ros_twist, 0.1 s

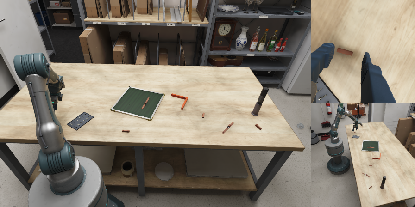R 497 257 59, 2 33 -94, 98 19 9, 66. Base. Camera -475 -443 926, 77 1 -63, 3 -100 1

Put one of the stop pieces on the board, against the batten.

twist: {linear: {x: -0.063, y: 0.102, z: -0.032}, angular: {x: -0.63, y: -0.18, z: -0.12}}
gripper: {position: 0.066}
cmd_vel: {linear: {x: 0.000, y: 0.000}, angular: {z: 0.00}}
